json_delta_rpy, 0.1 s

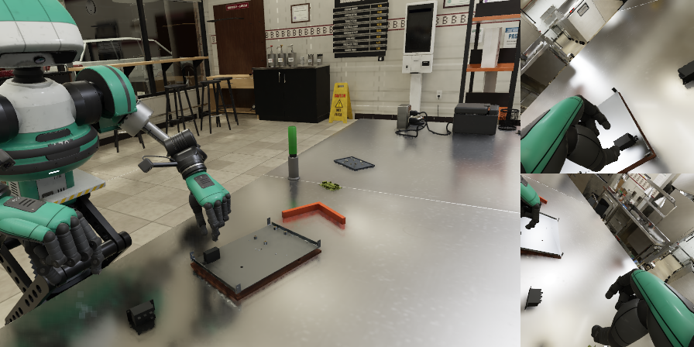R 559 -251 192, 14 9 -99, 81 57 17, 30, tips 16 15 125, 15 77 125, 6 44 74, -10 40 66, -22 39 59. L 523 79 86, 3 -2 -100, -96 29 -3, 16, tips 15 -25 125, 15 -69 125, 6 -44 74, -10 -40 66, -22 -39 59. Base. Camera 1054 -490 484, -52 79 -32, 84 54 -6

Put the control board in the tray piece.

{"left": {"position": {"x": 0.2, "y": -0.1, "z": 2.6}}}
